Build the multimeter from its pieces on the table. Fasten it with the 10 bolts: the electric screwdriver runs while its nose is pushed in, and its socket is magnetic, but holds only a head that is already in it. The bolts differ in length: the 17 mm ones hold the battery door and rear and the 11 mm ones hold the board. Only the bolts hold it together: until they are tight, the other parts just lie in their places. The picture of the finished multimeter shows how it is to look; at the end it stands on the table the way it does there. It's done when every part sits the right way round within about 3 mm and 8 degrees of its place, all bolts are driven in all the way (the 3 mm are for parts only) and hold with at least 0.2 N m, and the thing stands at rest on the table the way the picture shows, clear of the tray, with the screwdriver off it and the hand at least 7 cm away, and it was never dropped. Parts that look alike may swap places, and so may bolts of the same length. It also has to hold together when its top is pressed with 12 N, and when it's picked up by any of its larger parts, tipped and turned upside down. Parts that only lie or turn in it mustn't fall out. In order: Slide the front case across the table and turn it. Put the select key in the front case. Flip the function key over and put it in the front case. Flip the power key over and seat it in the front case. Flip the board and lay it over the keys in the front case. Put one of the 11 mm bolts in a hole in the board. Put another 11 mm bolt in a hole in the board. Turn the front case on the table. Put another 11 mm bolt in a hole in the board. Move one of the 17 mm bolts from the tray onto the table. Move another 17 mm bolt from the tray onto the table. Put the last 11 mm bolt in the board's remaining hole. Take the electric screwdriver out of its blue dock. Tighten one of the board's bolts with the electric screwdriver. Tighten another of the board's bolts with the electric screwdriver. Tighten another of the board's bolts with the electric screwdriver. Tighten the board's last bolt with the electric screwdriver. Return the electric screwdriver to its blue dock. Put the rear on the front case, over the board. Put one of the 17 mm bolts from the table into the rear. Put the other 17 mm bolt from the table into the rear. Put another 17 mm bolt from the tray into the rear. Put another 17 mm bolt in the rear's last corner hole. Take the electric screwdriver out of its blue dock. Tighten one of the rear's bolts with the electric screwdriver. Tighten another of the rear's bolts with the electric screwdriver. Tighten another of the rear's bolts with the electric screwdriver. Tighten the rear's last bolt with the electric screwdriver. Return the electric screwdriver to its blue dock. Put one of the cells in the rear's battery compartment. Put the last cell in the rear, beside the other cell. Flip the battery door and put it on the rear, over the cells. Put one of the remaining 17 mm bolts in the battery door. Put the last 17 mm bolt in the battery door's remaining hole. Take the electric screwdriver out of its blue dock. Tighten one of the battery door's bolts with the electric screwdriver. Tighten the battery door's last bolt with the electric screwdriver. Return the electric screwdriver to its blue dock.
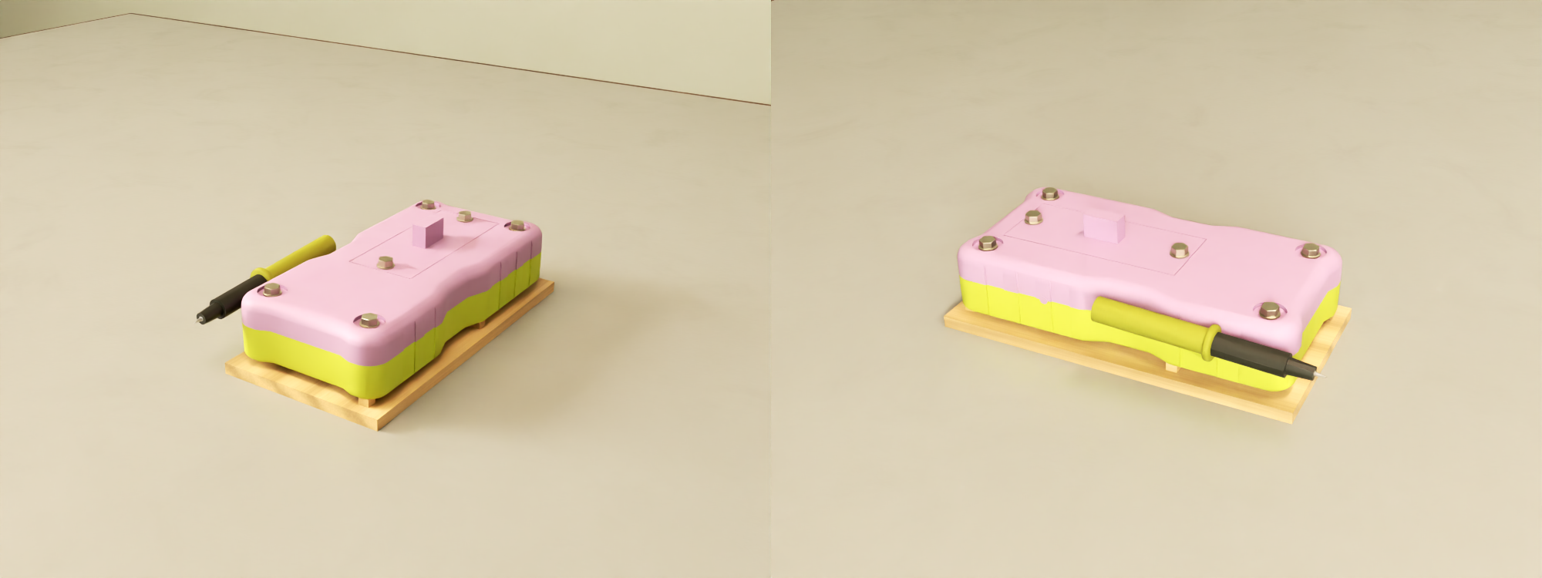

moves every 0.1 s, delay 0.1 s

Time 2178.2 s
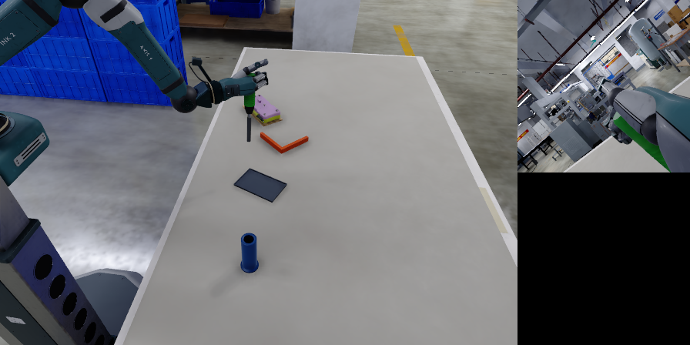C541 R501614496553503585584490447000t567595579i522547580m505546578e405543448

R496499554498492499500m500499494
R496499553499492499500i500499494
R496500552499493500500
R497499551498493499500m500499493
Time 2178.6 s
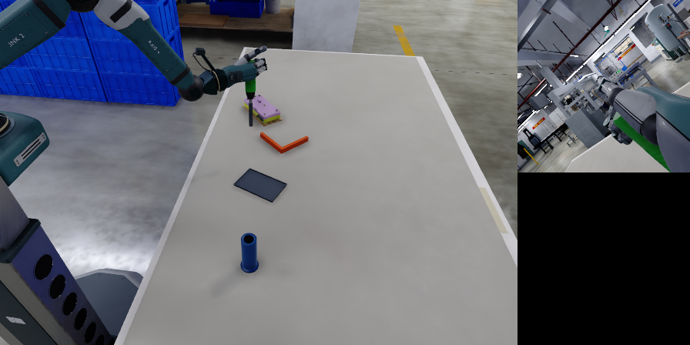C541 R499614518543503590590488457000t567595579i522547580m505546578e404548457

R497499549498493499500
R497499547498494499500i501499494
R498499534499496500500
R499499515499498500500
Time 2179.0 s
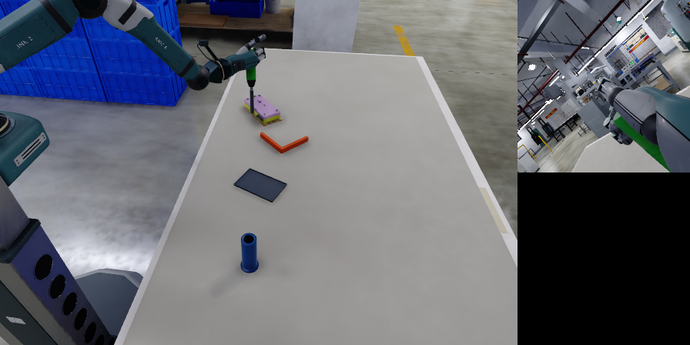C541 R498614538535505594593486466000t567595579i522546579m505545578e403554465

Ri500499494
hold
hold
B502500500
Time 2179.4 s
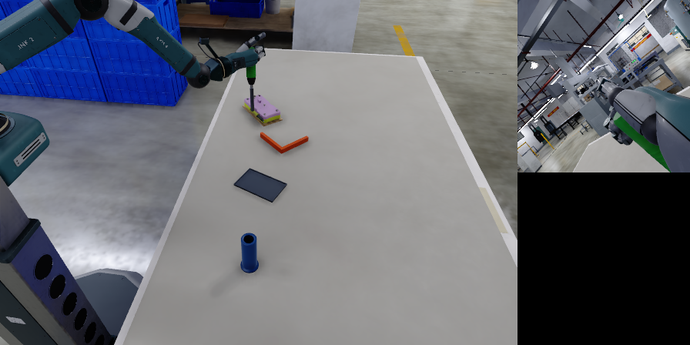C541 R498614540534505594593486467000t567595579i522546579m505545578e403555467

B511500500
B525500500
B539500501
R499501504 B550500501
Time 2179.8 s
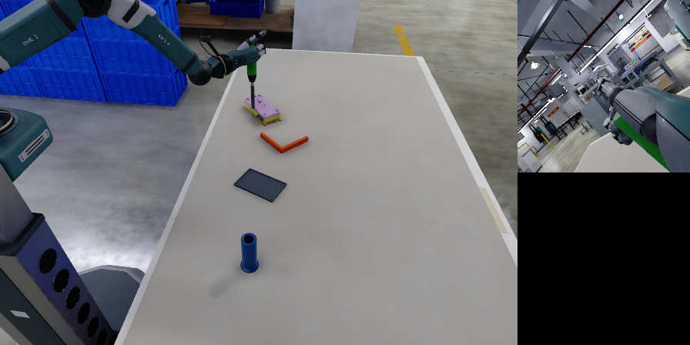C541 R499614546534505594593486467000t567595579i522546579m505545578e403555471

R499500502 B558500501
B562500501
B562500502
R499500501 B558500502
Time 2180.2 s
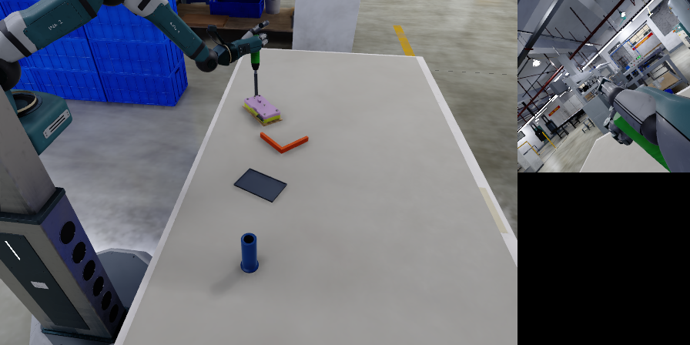C541 R502614571534505594593486467000t567595579i522546579m505545578e407555494

B550500501
B538500501
R500498497 B525500500
hold
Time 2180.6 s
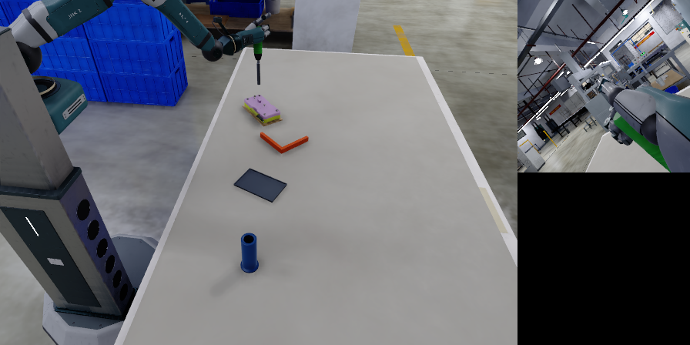C541 R504614590533505594594486468000t567595579i522546579m505545578e409555515

R501498497
hold
hold
hold
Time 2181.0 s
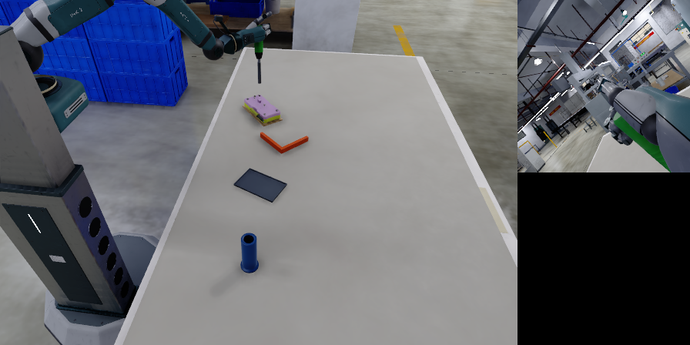C541 R505614591534505594593486467000t567595579i522546579m505545578e410555517

R499499500
hold
hold
hold
